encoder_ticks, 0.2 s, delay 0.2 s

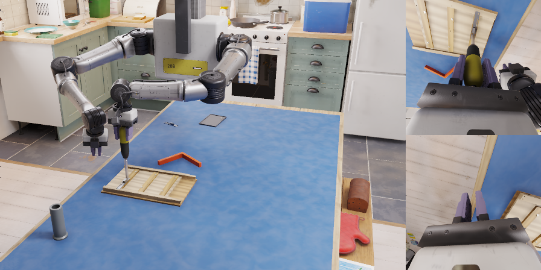R joints 75 42 -100 96 -98 87 -148, 477 -252 81, -24 -17 -96, -41 91 -6, 13. L joints 80 2 -85 72 77 -91 71, 562 -77 210, 4 -1 -100, 3 -100 1, 32. Torso joints 505. Base. Camera 1893 640 877, -87 -27 -41, -30 96 0
2899,2527,908,3138,935,3037,367,13,2958,2072,1083,2866,2922,1017,2854,32,505,0,0,2048

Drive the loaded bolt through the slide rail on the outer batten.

2899,2527,908,3139,935,3037,367,13,2956,2072,1079,2868,2915,1021,2856,0,504,0,0,2048
